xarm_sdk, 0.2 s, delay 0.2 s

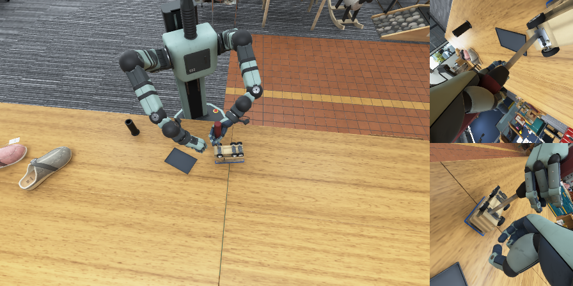R 568 -174 127, 0 0 -100, 50 87 0, 0, tips 15 30 90, 15 49 91, 5 37 62, -8 34 55. L 619 -96 208, 80 -49 -34, 60 73 33, 0, tips 15 -54 98, 18 -64 105, 4 -33 102, -10 -49 102. Base. Camera 1013 -270 983, -45 18 -87, 40 92 -1
right.set_servo_cartesian([567.8, -174.3, 127.0, -179.9, 0.0, 150.0])
right.set_gripper_position(2)
right.move_thumb(14.7, 30.1, 90.2)
right.move_index(15.2, 49.3, 91.1)
right.move_middle(5.0, 36.6, 62.4)
right.move_ring(-8.5, 33.5, 55.4)
left.set_servo_cartesian([619.3, -95.6, 208.1, 136.3, 61.6, 100.9])
left.set_gripper_position(0)
left.move_thumb(15.3, -54.0, 98.2)
left.move_index(18.0, -64.1, 105.1)
left.move_middle(4.1, -33.1, 101.5)
left.move_ring(-10.2, -49.2, 102.1)
base.move(0.0, 0.0, 0.0)

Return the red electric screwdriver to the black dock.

right.set_servo_cartesian([567.8, -174.2, 127.1, -179.9, 0.0, 150.0])
right.set_gripper_position(0)
right.move_thumb(14.8, 30.6, 90.2)
right.move_index(15.1, 49.3, 91.1)
right.move_middle(5.0, 37.0, 62.0)
right.move_ring(-8.5, 33.4, 55.8)
left.set_servo_cartesian([614.2, -89.7, 229.3, 135.4, 61.5, 100.1])
left.move_thumb(16.6, -75.0, 83.2)
left.move_index(17.1, -57.1, 105.1)
left.move_middle(5.0, -26.1, 97.6)
left.move_ring(-10.2, -49.9, 102.2)
base.move(-0.1, 0.0, 0.0)
